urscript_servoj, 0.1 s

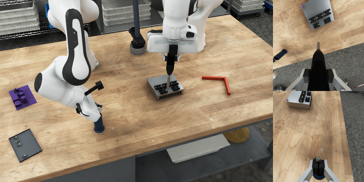R joints 6 18 -19 131 60 63 26, 544 -353 130, 0 71 -70, 99 10 9, 3. L joints 19 10 22 111 -6 56 24, 524 -25 303, 5 -2 -100, 34 94 0, 34. Camera 1307 -427 917, -70 22 -68, 30 95 0
servoj([0.1124, 0.3171, -0.3284, 2.2903, 1.0387, 1.0917, 0.4576]) # right
rq_move(245) # right
servoj([0.3249, 0.1783, 0.3920, 1.9452, -0.1070, 0.9839, 0.4153]) # left
rq_move(148) # left

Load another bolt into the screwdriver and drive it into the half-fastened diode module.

servoj([0.1236, 0.3153, -0.2685, 2.3080, 1.1524, 1.1380, 0.4593]) # right
rq_move(241) # right
servoj([0.3247, 0.1780, 0.3919, 1.9437, -0.1066, 0.9842, 0.4140]) # left
rq_move(255) # left
